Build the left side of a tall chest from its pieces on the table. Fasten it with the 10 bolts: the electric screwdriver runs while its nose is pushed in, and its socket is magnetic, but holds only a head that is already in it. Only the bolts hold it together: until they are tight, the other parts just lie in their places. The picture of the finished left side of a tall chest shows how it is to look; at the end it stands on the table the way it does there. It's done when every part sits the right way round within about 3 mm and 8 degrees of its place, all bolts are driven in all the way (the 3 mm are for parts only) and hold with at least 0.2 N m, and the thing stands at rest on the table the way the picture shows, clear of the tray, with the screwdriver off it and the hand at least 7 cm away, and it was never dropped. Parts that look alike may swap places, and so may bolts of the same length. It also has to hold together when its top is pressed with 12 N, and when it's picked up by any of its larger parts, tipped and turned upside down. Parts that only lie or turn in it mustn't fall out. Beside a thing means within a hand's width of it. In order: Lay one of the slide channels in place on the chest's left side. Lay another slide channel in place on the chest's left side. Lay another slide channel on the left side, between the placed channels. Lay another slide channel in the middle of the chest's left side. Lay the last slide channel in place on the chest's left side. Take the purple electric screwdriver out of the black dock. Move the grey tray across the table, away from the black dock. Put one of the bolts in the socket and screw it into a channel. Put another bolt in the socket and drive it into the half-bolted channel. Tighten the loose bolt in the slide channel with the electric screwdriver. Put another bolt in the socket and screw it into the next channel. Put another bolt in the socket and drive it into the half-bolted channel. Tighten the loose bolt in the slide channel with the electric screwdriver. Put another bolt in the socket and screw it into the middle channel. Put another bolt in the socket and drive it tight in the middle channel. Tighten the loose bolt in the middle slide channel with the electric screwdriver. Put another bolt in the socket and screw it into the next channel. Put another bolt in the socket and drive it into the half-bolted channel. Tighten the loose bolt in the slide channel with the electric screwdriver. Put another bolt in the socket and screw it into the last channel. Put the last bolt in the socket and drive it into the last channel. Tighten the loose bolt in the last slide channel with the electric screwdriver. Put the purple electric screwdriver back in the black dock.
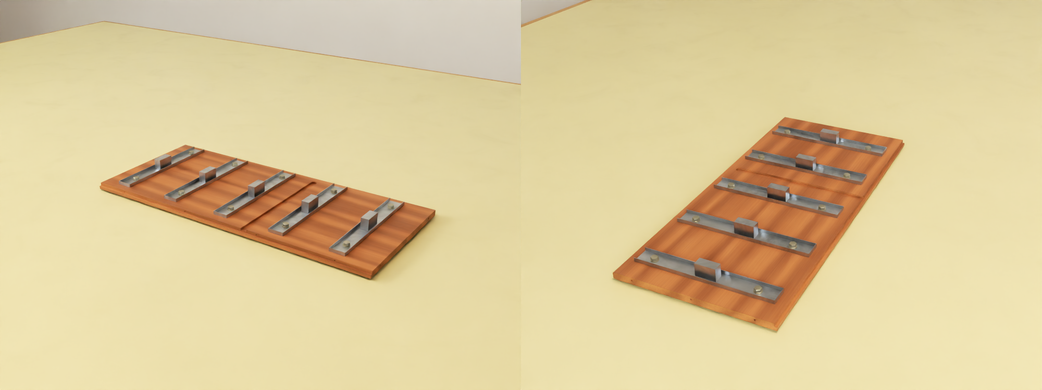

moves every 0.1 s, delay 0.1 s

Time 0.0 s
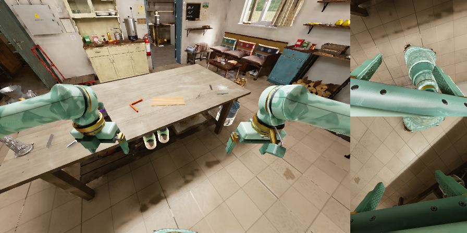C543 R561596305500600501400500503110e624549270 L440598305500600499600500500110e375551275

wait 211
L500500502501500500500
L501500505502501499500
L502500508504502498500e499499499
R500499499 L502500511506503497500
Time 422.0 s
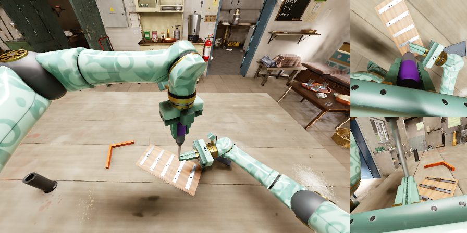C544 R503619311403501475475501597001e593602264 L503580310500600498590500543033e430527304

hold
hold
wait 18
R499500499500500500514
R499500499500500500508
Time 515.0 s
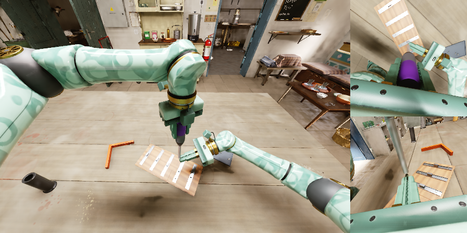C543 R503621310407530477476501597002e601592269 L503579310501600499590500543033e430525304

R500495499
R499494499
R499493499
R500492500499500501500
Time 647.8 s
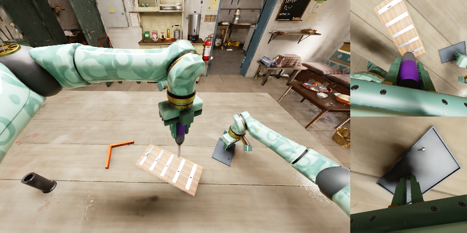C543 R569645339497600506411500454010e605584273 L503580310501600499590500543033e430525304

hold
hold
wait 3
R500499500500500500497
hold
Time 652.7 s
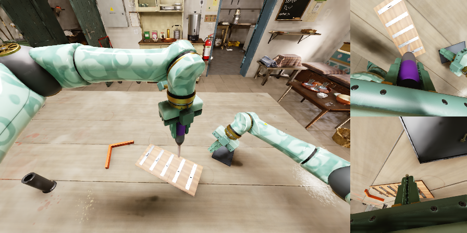C544 R542633327445583488569538438002e609580272 L503580310501600499590500543033e430525304

R480494491523466517500
R480495491524467518500
R480496491525469518500
R480496490527470518500
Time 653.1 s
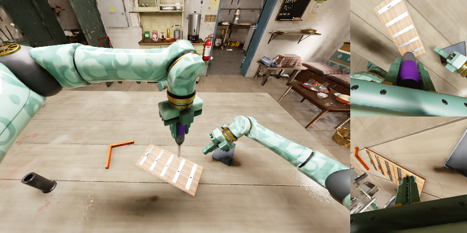C544 R532631323430570483571571501002e608584271 L503580310501600499590500543033e430525304

R480495489529471519500
R480494489530473519500
R480494490530475519500
R480494490531476520500
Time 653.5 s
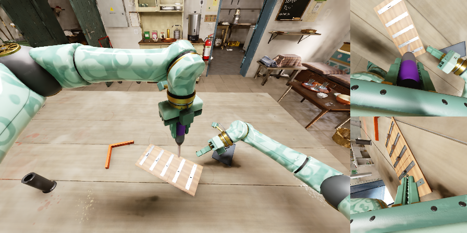C543 R524629319421559481543575551002e607587269 L503580310501600499590500543033e430525304

R480494491533477520500
R481494490534479520500
R481494490535481521500
R481494491534483521500
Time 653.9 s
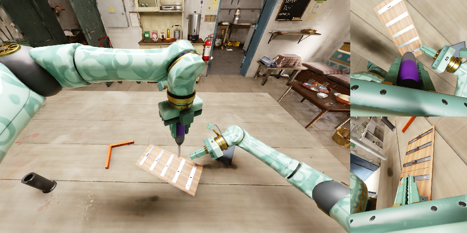C544 R516627316413544478501546589002e603592267 L503580310501600499590500543033e430525304

R481494492530486518500
R481493492524490514500
R482493493515494509500
R484493494507497504500
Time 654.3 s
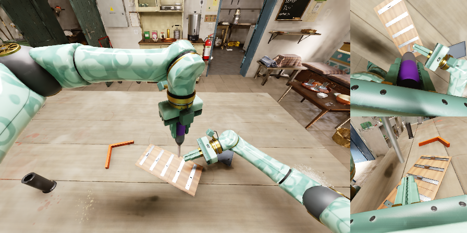C544 R508624312408531477477505597002e599597265 L503580310501600499590500543033e430525304

R488495495e494505498
R493497497
R497498498
hold
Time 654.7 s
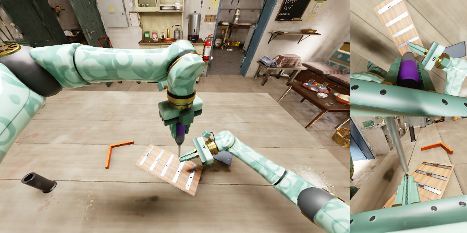C543 R503622311408530476475501597002e596599265 L503580310501600499590500543033e430525304

hold
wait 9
R499497500
R498495500
R498495500
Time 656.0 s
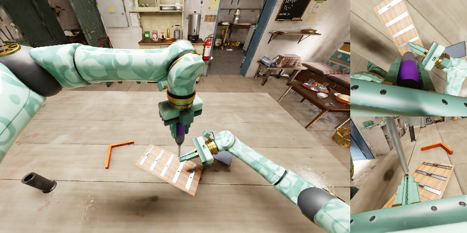C543 R503622311408530476475501597002e596599265 L503580310501600499590500543033e430525304

R499496500
R500495500
R500494500
R500493500
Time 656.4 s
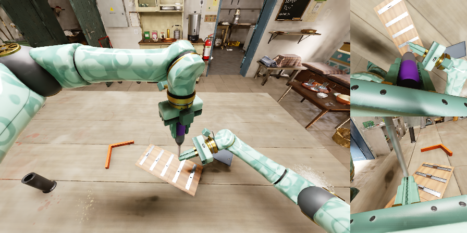C543 R503620311408530476476501597002e596598266 L503580310501600499590500543033e430525304

R500492499500500502500
R499493499499500507500
R498494499497500514500
R498495499496500519500
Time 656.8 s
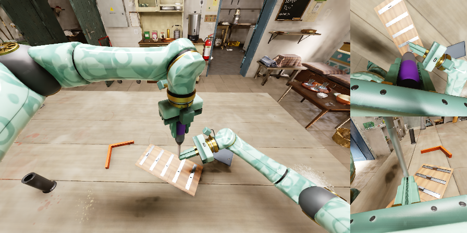C543 R503618311407528476476501597002e596598265 L503579310500600499590500543033e430524304

R498496499495500520500
R499497499496500514500
hold
R500497500500500502500
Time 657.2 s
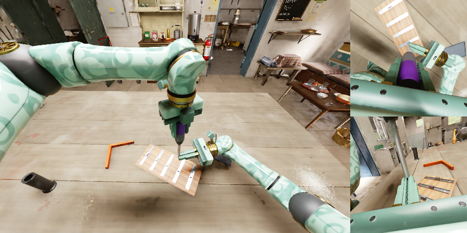C544 R502618311403503475475501597002e591603263 L503579310500600499590500543034e430524304

hold
R500498499
hold
R500499499
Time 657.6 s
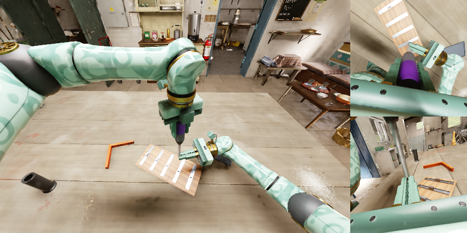C544 R502618311403502475475501597003e591604262 L503579310501600499590500543034e430524304

R500501499
R499503499
R499504499
R499503499500500500505
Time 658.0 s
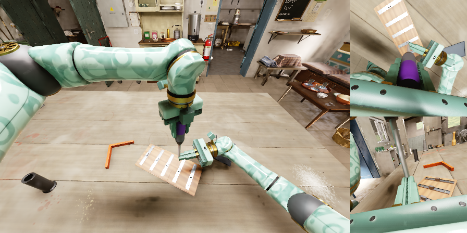C543 R502618311403501475475501597001e590604262 L503579310501600499590500543034e430524304

hold
hold
hold
hold
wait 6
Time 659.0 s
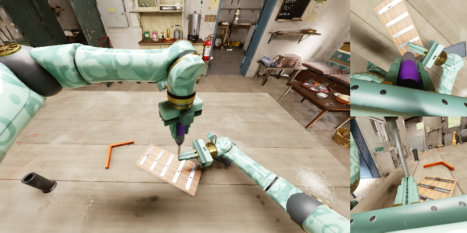C543 R502619311403501475475501597001e590604262 L503580310500600499590500543034e430525304

hold
hold
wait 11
R500500500500500500514
R500500500500500500508
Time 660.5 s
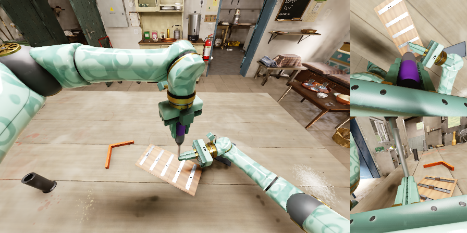C543 R502619311403501475475501597001e590604262 L503580310500600499590500543034e430524304

hold
R503499500 L500496499
R508499501 L500492499
R510502503503498496500 L500490499
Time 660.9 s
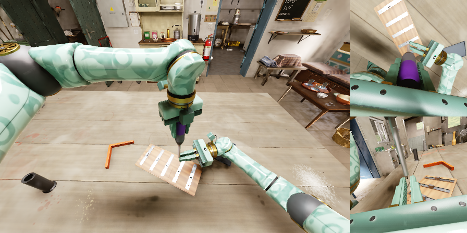C544 R503619311403501475475501597009e590604262 L503579310501600499590500543034e430524304

R508507506506495490500 L500490500
R502512509511491482500 L500493500
R494517510516486476500
R489520511518481472500
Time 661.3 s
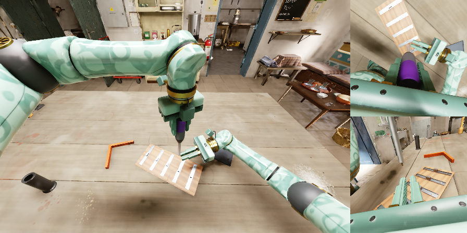C543 R505623314408522467466495594009e592599268 L503576310501600499590500543034e430522303

R489521512517477471500
R492522511514476473500
R495523509510477476500
R497521506507483483500
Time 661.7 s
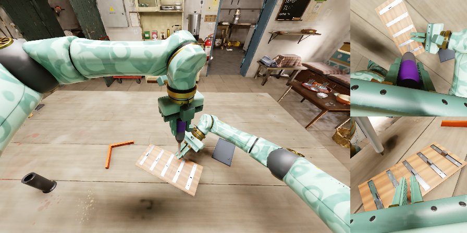C544 R501633319439562451434495575009e580585287 L503576310501600499590500543034e430522303

R499518504504490491500 L501499499
R500515502502496496500 L505505499
R500512500 L511512500
R500510499 L520521501
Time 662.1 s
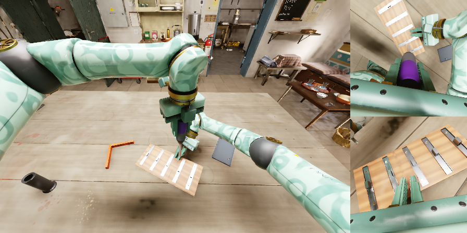C543 R500640321454571447425501566009e567580294 L504578310501600499590500543034e431523303

R500508500 L527528502
R500505500 L530532501
R500505500 L530533501
L526531501
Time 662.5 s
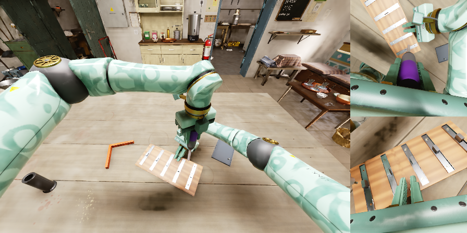C543 R500642321454571447425501566009e565581294 L515590311500600499590500543034e441530306

L520527500
R500505500501500499500 L511519500
L504511500
L501504501
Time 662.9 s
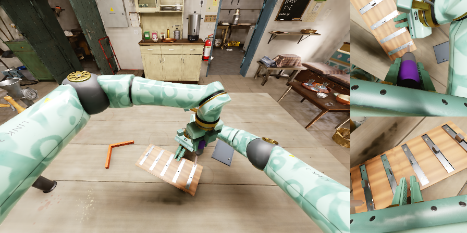C543 R500642321454571447425501566009e564581294 L522601311500600499590500543034e450537306

hold
hold
hold
hold
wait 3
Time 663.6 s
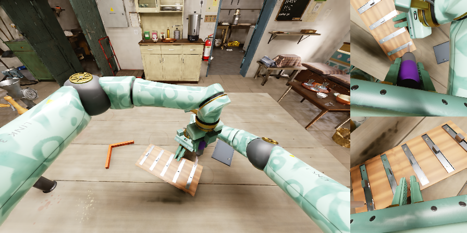C543 R500642321454571447425501566009e564581294 L523602312501600499590500543034e450538306

hold
hold
hold
hold
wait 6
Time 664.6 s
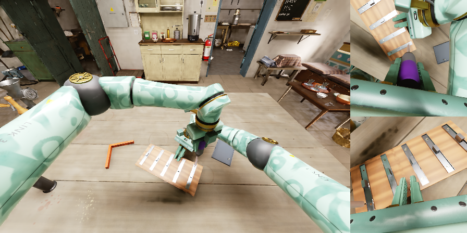C543 R500642321454571447425501566009e564581294 L523602312501600499590500543034e450538306

hold
hold
hold
hold
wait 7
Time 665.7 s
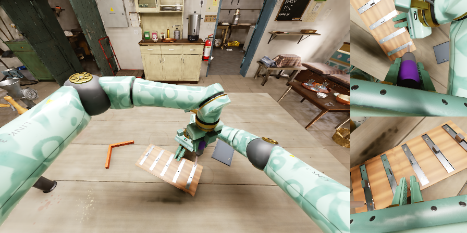C543 R500642321454571447425501566009e564581294 L523602312501600499590500543034e450538306

hold
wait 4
L500501500
L500504501
L500505501
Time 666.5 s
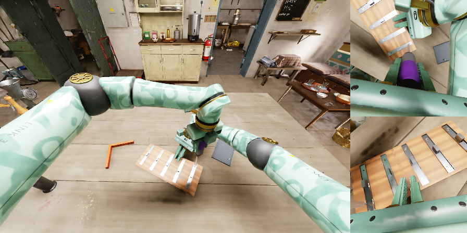C543 R500642321454571447425501566009e564581294 L523602312501600499590500543034e450538306

L500505501
L500504501
L500503500
L500502500
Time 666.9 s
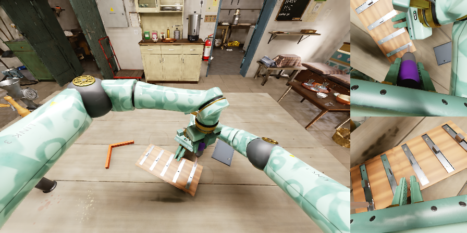C543 R500642321454571447425501566009e564581294 L523605312501600499590500543034e451540306

L500501500
L500501501
L499502500
L499501500
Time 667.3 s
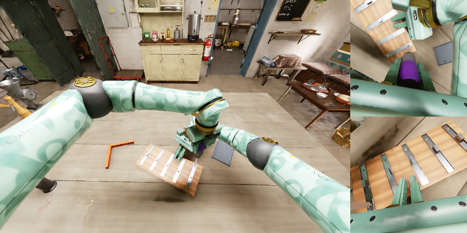C543 R500642321454571447425501566009e564581294 L523606312501600499590500543034e451540306

hold
hold
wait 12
L500500500
L500501500
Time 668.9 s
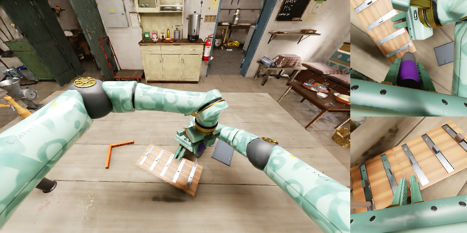C543 R500642321454571447425501566009e564581294 L523606312501600499590500543034e451540306

L500502500
hold
hold
hold
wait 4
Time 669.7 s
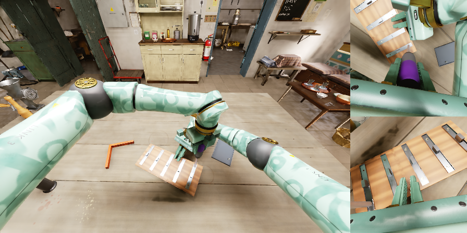C543 R500642321454571447425501566009e564581294 L523607312500600499590500543034e451541306

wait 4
L500501500
L500504500
L500507500
hold
hold
hold
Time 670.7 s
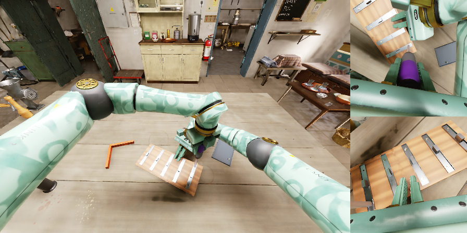C543 R500642321454571447425501566009e564581294 L523608312500600499590500543034e451541306

hold
hold
hold
hold
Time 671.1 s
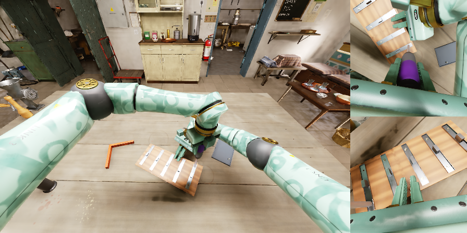C543 R500642321454571447425501566009e564581294 L523608312500600499590500543034e451541306

hold
hold
hold
hold
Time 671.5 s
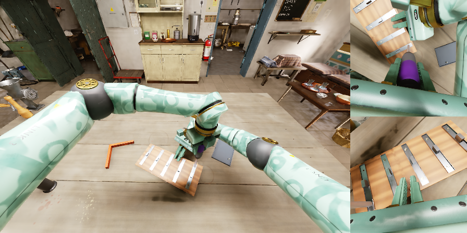C543 R500642321454571447425501566009e564581294 L523608312500600499590500543034e451541306

hold
hold
hold
L500500500
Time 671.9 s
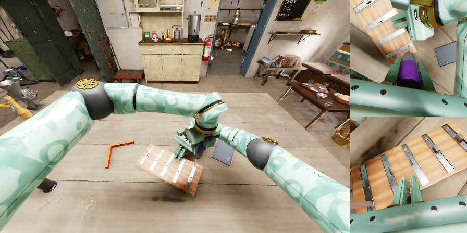C543 R500642321454571447425501566009e564581294 L523608312500600499590500543034e451541306

L500497500e498503500
hold
hold
hold
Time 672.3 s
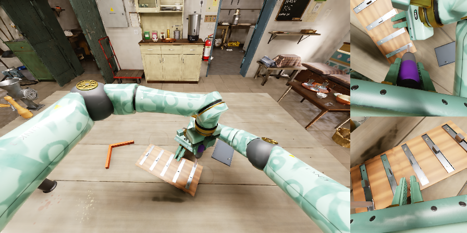C543 R500643321454571447425501566009e564581294 L523607312500600499590500543034e451542306

hold
hold
hold
hold
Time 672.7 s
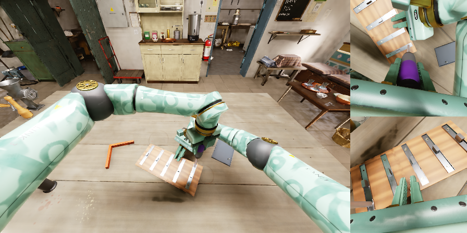C543 R500643321454571447425501566009e564581294 L523607312500600499590500543034e451542306

hold
hold
hold
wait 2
L500498500
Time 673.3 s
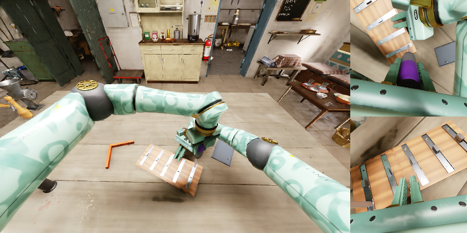C543 R500643321454571447425501566009e564581294 L523607312500600499590500543034e451542306

L499492500
L499485500
L499482500
L500484500
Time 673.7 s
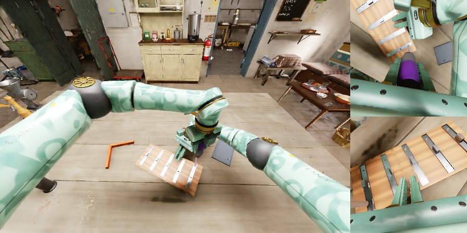C543 R500643321454571447425501566009e564581294 L522604312501600499590500543034e450541306

L500490500
hold
hold
hold
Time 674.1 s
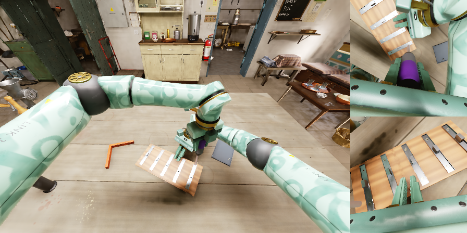C543 R500643321454571447425501566009e564581294 L522600312501600499590500543034e450538306

hold
hold
hold
hold
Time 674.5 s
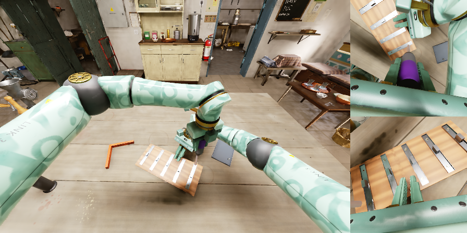C543 R500643321454571447425501566009e564581294 L522600312501600499590500543034e450538306

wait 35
L500498501
R500501500 L500495501
R501497500 L498491500
R507489500502501498500 L493484498
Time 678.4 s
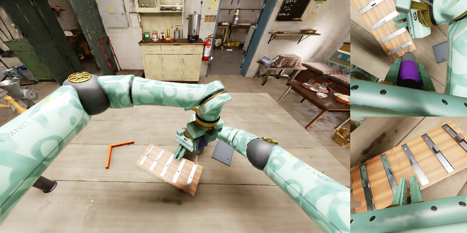C543 R500642321455571447425501566009e564581294 L523600312501600499590500543034e450537305

R514482500503502495500 L486477497
R527484500505503492500 L478473496
R539491501507504488500 L471472497
R547496502509505486500e543491492 L469473497
